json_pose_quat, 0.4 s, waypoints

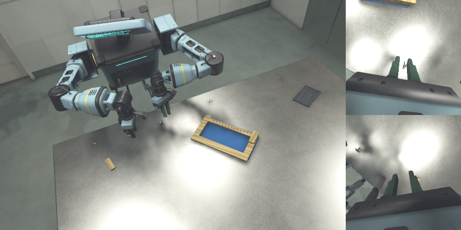R 562 -110 201, 1 -1 -100, 94 -34 1, 30. L 412 89 80, 35 0 -94, 45 -88 17, 20. Base. Camera 1403 -82 1197, -65 13 -75, 33 94 -12
{"right": {"position": [0.562, -0.110, 0.201], "rotation": [0.005, 0.819, 0.574, 0.003], "gripper": 0.030}, "left": {"position": [0.412, 0.089, 0.080], "rotation": [0.043, 0.954, 0.242, 0.174], "gripper": 0.020}, "base": [0.000, 0.000, 0.000]}

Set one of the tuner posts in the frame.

{"right": {"position": [0.561, -0.110, 0.197], "rotation": [0.003, 0.819, 0.574, 0.003]}, "left": {"position": [0.388, 0.050, 0.052], "rotation": [0.064, 0.922, 0.329, 0.192]}}
